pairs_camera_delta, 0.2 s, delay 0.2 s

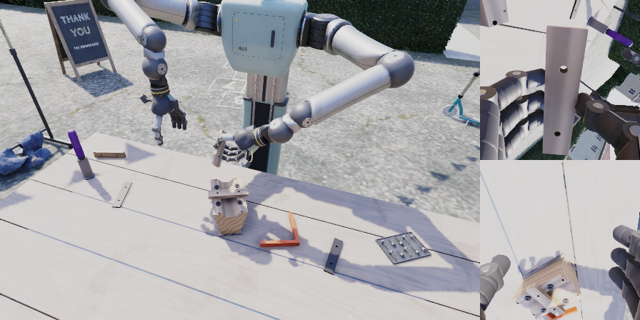R -251 -98 1008, 6 81 58, 40 -55 73, 100, tips 0 -59 145, 23 58 147, 0 58 147, -23 58 147. L -63 -40 967, -79 20 58, -59 -51 -63, 24, tips 0 22 144, 23 -20 146, 0 -20 146, -23 -20 146. Base. Camera 807, 3 -79 -61

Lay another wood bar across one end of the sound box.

R: position x=-14 y=-5 z=+3 rotation rx=+2.1 ry=-2.7 rz=+3.6 grip=+1 thumb thumb_x=+0 thumb_y=+0 thumb_z=+0 index index_x=+0 index_y=+0 index_z=+0 middle middle_x=+0 middle_y=+0 middle_z=+0 ring ring_x=+0 ring_y=+0 ring_z=+0 | L: position x=+5 y=+15 z=+11 rotation rx=+11.9 ry=+0.5 rz=-25.4 grip=-15 thumb thumb_x=+0 thumb_y=-29 thumb_z=-14 index index_x=+0 index_y=+18 index_z=-6 middle middle_x=+0 middle_y=+18 middle_z=-6 ring ring_x=+0 ring_y=+18 ring_z=-6 | base forward=+0 left=+0 turn_left=+0.0
